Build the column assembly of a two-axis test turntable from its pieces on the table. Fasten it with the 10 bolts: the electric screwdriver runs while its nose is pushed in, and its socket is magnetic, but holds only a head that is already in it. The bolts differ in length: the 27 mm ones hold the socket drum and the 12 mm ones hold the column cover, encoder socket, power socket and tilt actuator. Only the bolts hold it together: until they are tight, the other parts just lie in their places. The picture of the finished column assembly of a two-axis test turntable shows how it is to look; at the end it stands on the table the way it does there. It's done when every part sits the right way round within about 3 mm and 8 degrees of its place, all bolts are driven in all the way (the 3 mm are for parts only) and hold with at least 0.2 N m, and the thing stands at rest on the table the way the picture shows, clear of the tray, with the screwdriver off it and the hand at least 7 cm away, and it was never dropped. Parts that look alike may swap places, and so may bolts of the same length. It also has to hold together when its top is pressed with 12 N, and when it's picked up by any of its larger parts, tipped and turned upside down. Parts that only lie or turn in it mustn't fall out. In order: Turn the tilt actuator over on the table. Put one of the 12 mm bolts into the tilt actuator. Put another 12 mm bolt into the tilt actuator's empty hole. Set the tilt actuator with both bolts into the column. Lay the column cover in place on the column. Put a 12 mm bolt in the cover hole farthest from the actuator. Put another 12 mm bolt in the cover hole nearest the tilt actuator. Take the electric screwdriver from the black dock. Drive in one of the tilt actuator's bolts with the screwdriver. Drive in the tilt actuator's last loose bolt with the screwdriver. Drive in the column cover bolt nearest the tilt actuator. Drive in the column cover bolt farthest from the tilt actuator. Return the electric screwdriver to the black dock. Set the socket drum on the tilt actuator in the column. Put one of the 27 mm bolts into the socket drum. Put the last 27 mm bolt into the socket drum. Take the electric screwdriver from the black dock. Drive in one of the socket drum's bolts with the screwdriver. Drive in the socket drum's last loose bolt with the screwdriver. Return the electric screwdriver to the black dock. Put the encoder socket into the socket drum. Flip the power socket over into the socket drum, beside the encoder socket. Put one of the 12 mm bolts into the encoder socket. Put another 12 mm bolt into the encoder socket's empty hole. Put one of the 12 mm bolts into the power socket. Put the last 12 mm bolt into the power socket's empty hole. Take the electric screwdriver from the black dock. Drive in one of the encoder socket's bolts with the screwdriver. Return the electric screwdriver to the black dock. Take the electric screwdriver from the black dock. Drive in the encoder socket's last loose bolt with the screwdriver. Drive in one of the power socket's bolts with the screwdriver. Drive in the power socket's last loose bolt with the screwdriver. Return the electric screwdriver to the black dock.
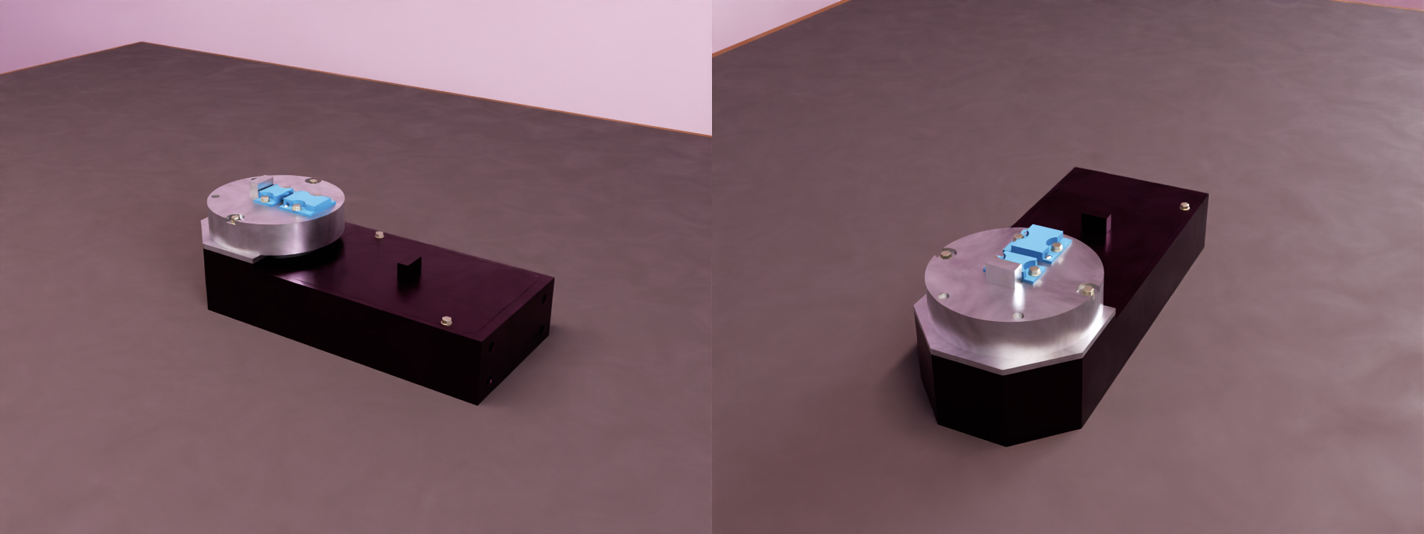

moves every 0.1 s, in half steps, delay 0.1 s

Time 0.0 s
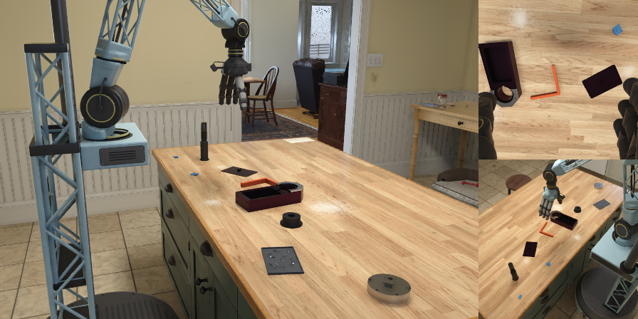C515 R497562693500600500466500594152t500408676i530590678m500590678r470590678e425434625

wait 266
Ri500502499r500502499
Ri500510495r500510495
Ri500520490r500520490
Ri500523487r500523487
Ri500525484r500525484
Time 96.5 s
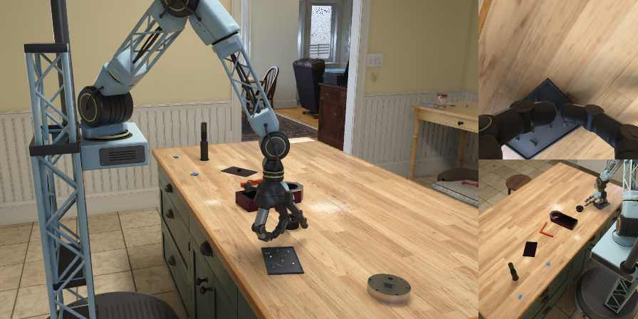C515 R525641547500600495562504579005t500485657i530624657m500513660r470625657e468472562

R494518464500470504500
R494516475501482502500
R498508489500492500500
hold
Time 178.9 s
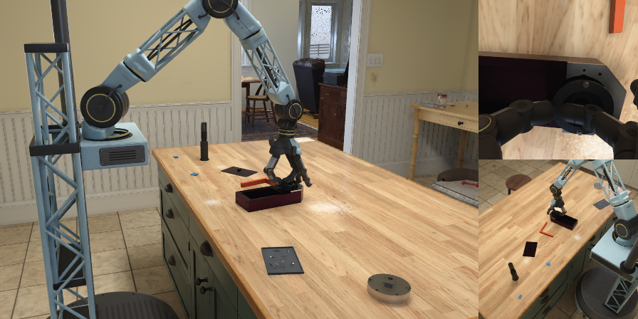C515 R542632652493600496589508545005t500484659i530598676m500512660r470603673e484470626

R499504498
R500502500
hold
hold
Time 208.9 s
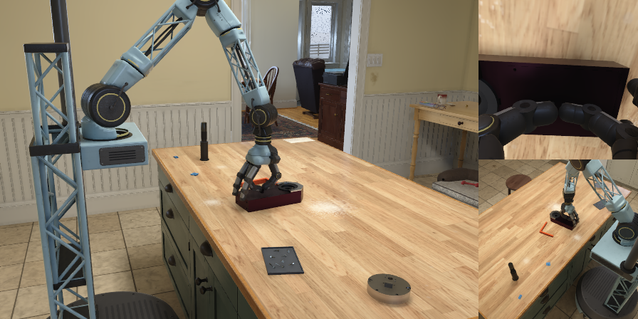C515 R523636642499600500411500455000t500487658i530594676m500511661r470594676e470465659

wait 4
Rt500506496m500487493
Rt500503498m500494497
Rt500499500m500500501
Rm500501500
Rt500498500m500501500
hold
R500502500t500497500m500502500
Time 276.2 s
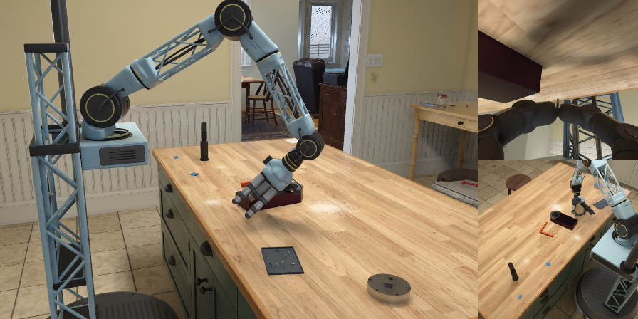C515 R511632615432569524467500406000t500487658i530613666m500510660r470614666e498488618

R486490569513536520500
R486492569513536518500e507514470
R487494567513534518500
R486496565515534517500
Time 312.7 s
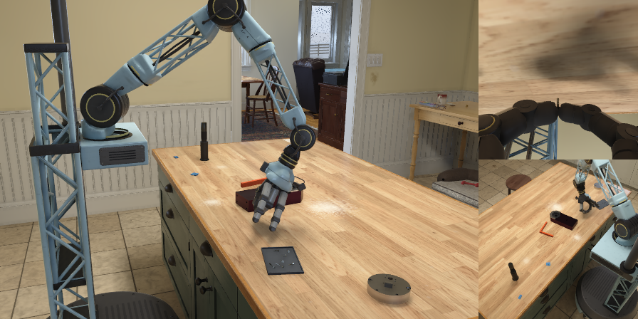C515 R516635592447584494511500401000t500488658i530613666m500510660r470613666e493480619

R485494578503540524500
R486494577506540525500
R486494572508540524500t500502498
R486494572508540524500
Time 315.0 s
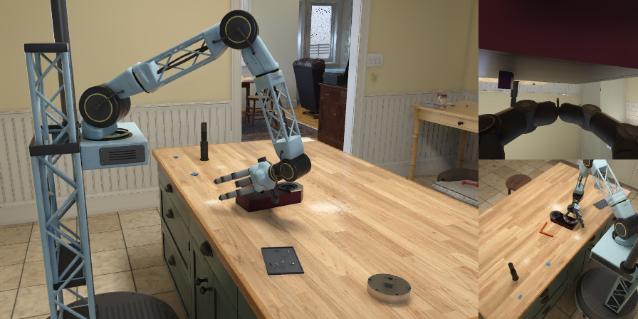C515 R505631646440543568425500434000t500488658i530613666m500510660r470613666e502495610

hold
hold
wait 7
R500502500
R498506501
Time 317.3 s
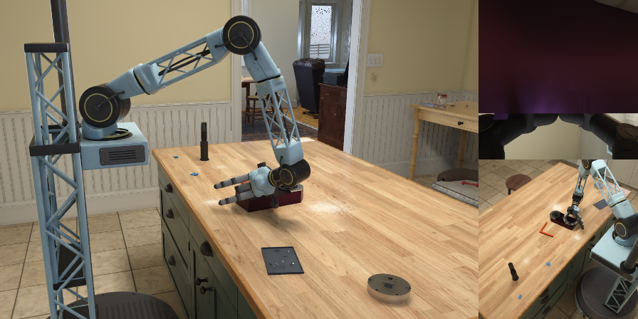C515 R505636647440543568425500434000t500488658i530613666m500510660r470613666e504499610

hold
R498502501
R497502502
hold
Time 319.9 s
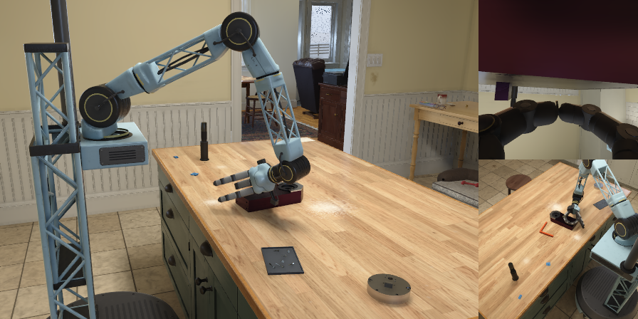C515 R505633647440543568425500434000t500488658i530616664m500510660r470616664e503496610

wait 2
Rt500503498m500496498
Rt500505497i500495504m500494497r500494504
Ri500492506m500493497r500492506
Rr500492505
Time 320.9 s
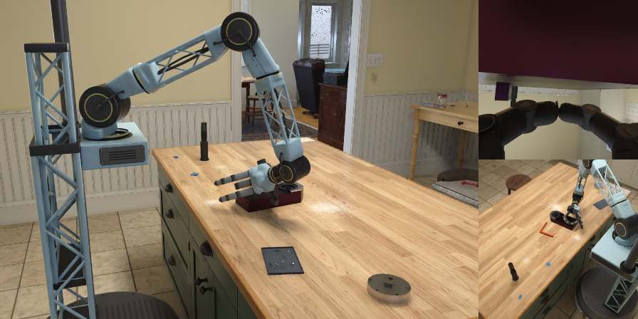C515 R505633647440543568425500434000t500488658i530606671m500510660r470605671e503497610

Rr500493504
Ri500497501
Ri500498501
Ri500497501
hold
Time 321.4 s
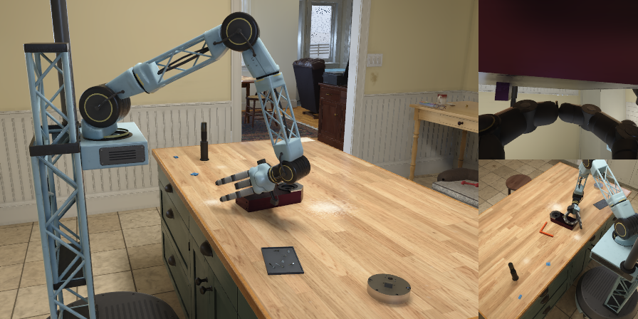C515 R505633647440543568425500434000t500488658i530598675m500510660r470597676e503497610

Ri500497501r500499500
Ri500497501
Rr500499500
Rr500498500
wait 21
R502496499
R501490494499498498500
R505486481495494496500
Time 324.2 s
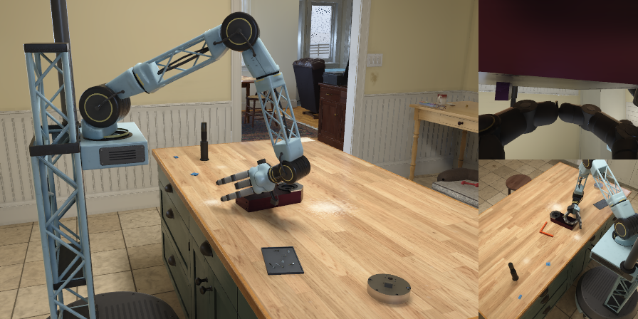C515 R505633647440543568425500434000t500488658i530595676m500510660r470594676e503496610

R508486464490490492500
R515492444488484488500
R514496428483480484500
R518502416481476481500
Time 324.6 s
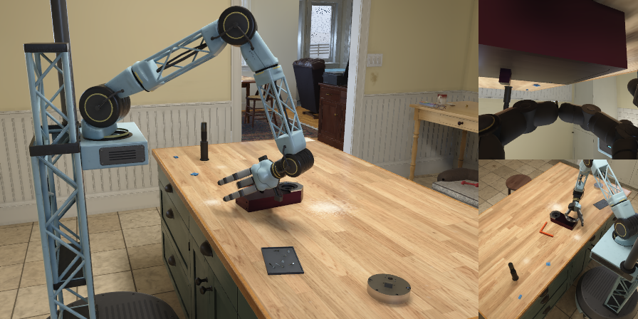C515 R507630639438550561430500429000t500488658i530595676m500510660r470594676e500492611

R519508409480474479500
R518512404480474479500
R517510402479474478500
R517508405479474478500
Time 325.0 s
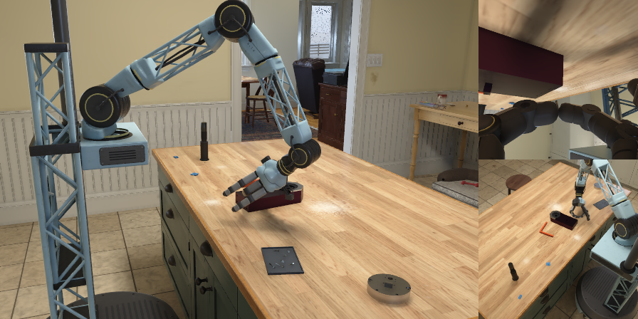C515 R510632620438565543443499418000t500488658i530595676m500510660r470594676e498488613

R518508404481474477500
R519510401483474476500e485478498
R518510400481474474500
R516510401481474474500
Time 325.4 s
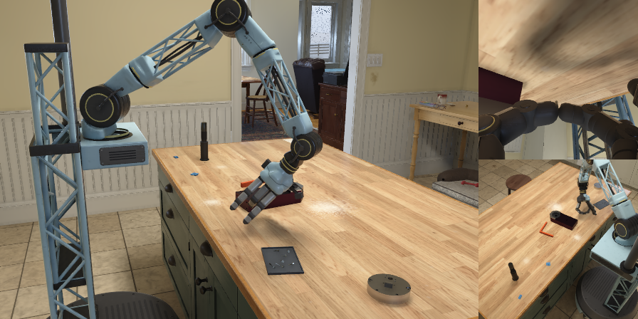C515 R514634599444580523458497409000t500488658i530595676m500510660r470594676e495484613

R516508401483474473500
R516510401486474473500
R516512401488476472500
R516512403487476471500
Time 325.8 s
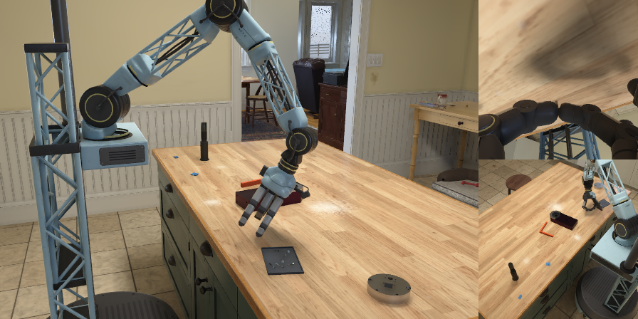C515 R518637578457590505475494404000t500488658i530595676m500510660r470594676e492479611

R515510402488476470500e479478462
R513510400491476470500
R516510401491476470500
R515512406492478472500
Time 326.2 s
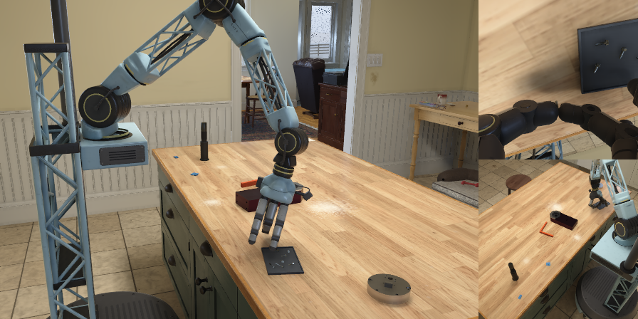C515 R522639557477597493490491401000t500488658i530595676m500510660r470594676e488476602

R513514414493480474500
R511518430495484477500
R508518453497488483500
R505516474496494490500
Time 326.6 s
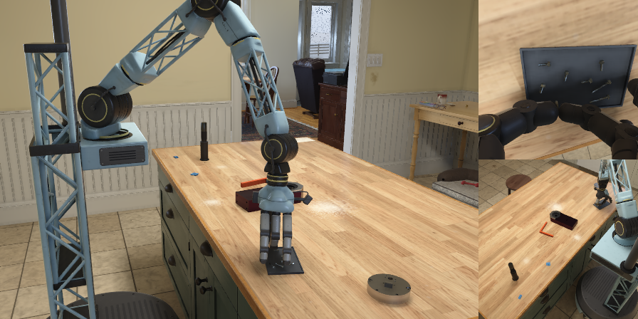C515 R526642539495599487502487401000t500488658i530595676m500510660r470594676e484475588

R503514489
hold
R498502501501500497500
R498500501
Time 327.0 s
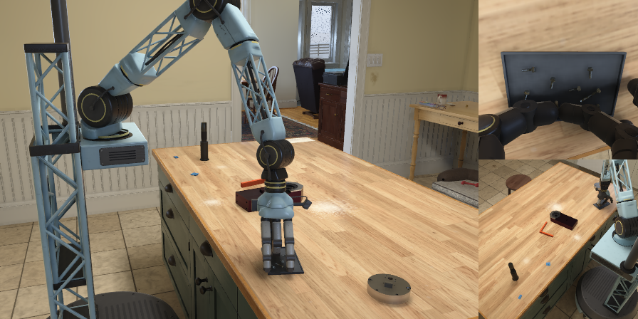C515 R526645535500599486505486401000t500488658i530595676m500510660r470594676e484476585

hold
hold
hold
R500502500
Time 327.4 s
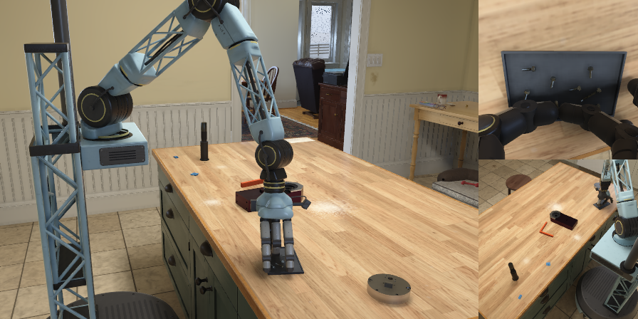C515 R526645535501599486505486401000t500488658i530595676m500510660r470594676e484476584

R500506500
R500508500
R501508502
hold
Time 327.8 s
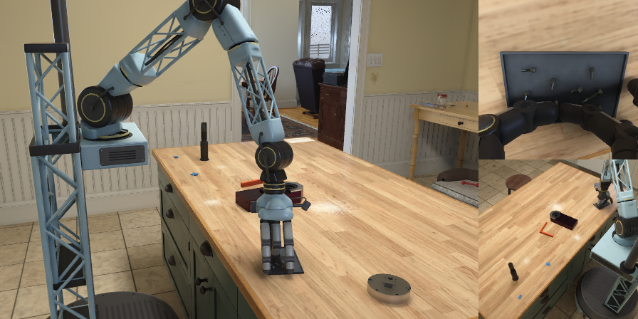C515 R526646535501599486505486401000t500488658i530595676m500510660r470594676e484477583

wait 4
R500500500
R500502500
R500504500
hold
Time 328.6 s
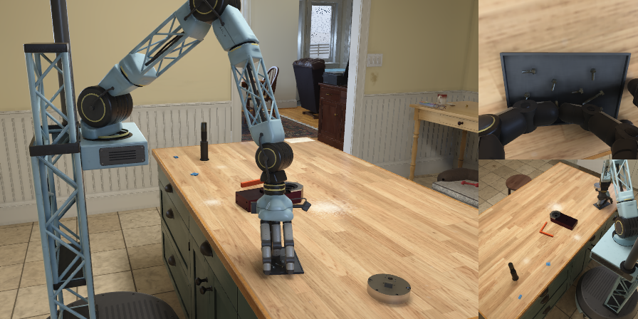C515 R526647536501599486505486401000t500488658i530595676m500510660r470594676e485477583

R498504501
R497504499
R499504498
hold
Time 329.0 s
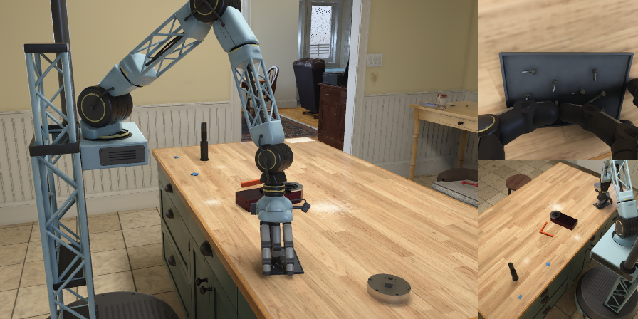C515 R526648536501599486505486401000t500488658i530595676m500510660r470594676e485478583

hold
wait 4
Rt500502499m500497499
Rt500499500m500499500
Rm500501500
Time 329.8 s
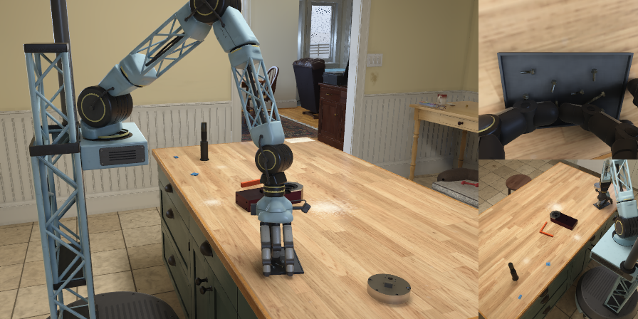C515 R526648535501599486505486401000t500488658i530595676m500510661r470594676e485478583

Rt500499500
Rt500498500m500502500
Ri500502499m500503500r500502499
Rt500496500m500504500
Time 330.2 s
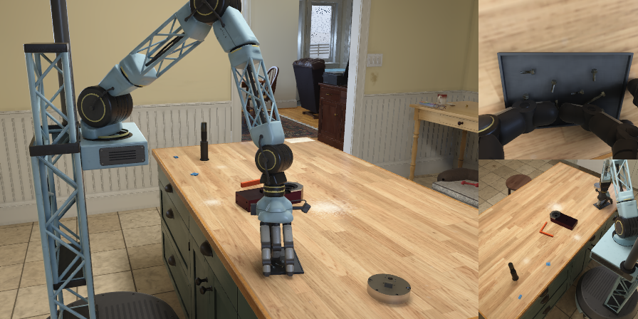C515 R526648535501599486505486401001t500487658i530595676m500511661r470594676e485478583

Rt500496500
Rt500496500
hold
R500498500
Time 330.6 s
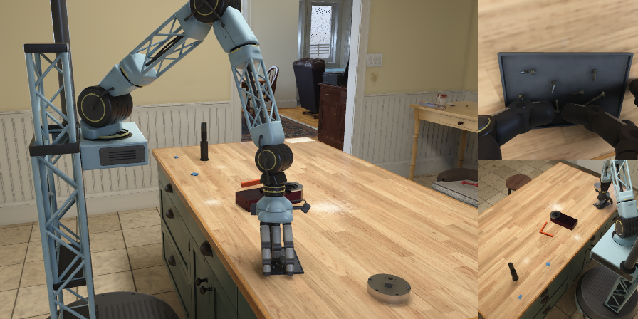C515 R526648535501599486505486401008t500483658i530596675m500514661r470596675e485478583

R498494501t500498501
R498490501503500501500t500496500i500511494m500504499r500511495
R500484500506500501500t500494500i500517491m500507500r500519490
R501482497510500501500i500517490r500517490
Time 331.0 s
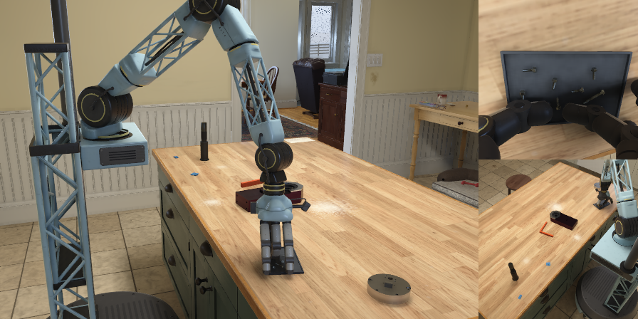C515 R526647536501599487505487401012t500480658i530601673m500516660r470601673e484477583

R498482497514500501500i500515489m500504500r500516489
R500486496517500501500i500513490r500512491
R501488497514500501500r500509493e471496450
R503492501509500499500i500506495r500505496
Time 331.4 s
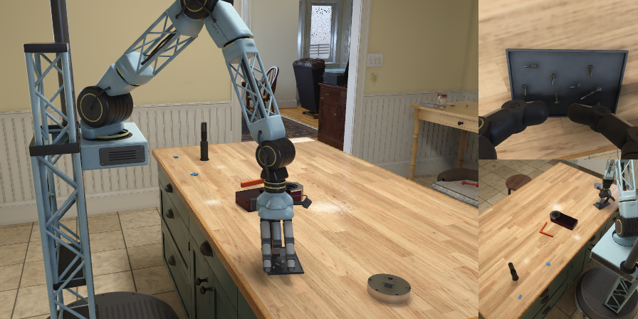C515 R526643535500600497505497400021t500476658i530621660m500521660r470622660e480475575

R500496500504500500500
Ri500501499r500503498
Rr500502498
Rr500501499
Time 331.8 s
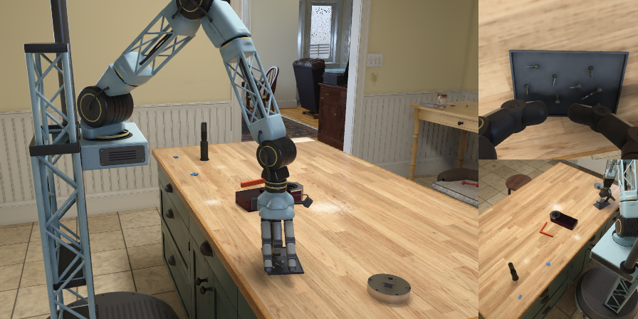C515 R526643535500600500505500400022t500476658i530624657m500521660r470624658e477475571

hold
Rr500502498
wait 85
R498500501500498500500t500503500m500498500r500502498
R498504501500490500500t500505500m500495500
R498508501500484500500t500505500
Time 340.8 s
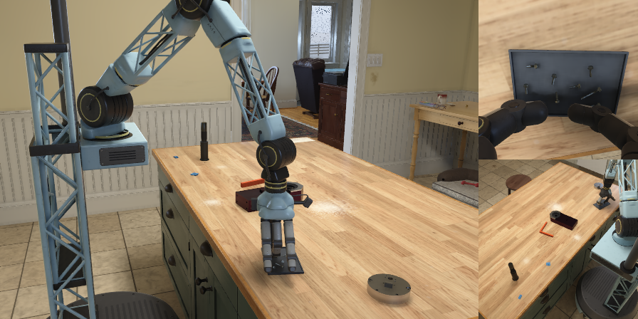C515 R526643535500600500505500400021t500476658i530625657m500521660r470623659e477475571

R498512501500482500500t500504500m500495500r500502498
R498510501500486500500t500503500m500495500
R498504501500492500500t500503500
Rt500504500
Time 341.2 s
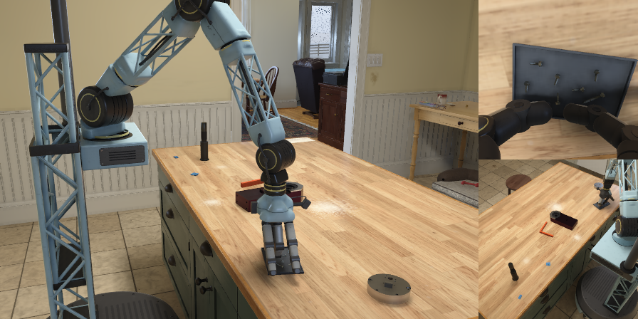C515 R526645535500600500517500401011t500481658i530625657m500515660r470622660e477476569

Rt500501499i500499501m500497499r500502498
Rt500504497i500494505m500493496r500499501
Rt500505497i500493506m500490495r500495504
Rt500501501i500501499m500502501r500505496
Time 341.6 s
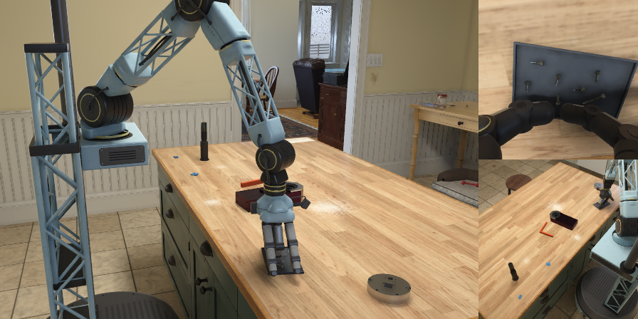C515 R526645535500600500518500402004t500484657i530623658m500511659r470621660e477476569

Rr500505495
hold
hold
hold
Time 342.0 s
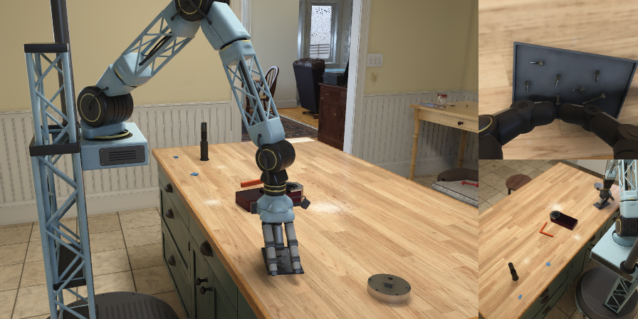C515 R526645535500600500518500402003t500485658i530623658m500512660r470624658e477476569

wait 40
R500502500
R500506500
R501510502
R501512502
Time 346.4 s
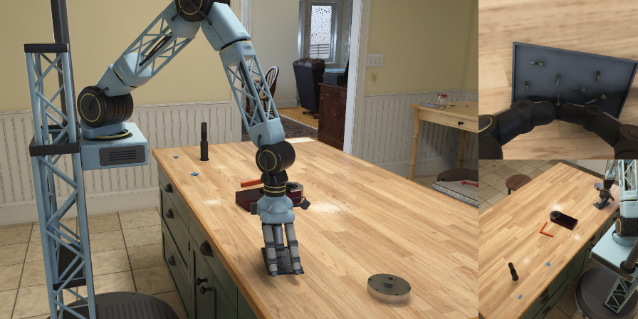C515 R526646535500600500518500402004t500485658i530624657m500513660r470625657e477477568

R500512500
R500512500
R500508500
hold
